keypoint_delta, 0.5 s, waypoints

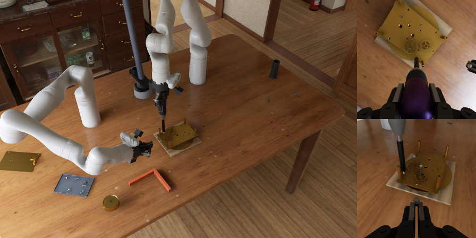R -135 1107 992, 54 49 69, 79 0 -61, 3. L -72 984 1130, 0 100 0, -37 0 -93, 33. Camera 1194, 0 69 72, 100 0 0

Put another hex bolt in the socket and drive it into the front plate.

R500500500504500497497500503 L500509500511501531486500469
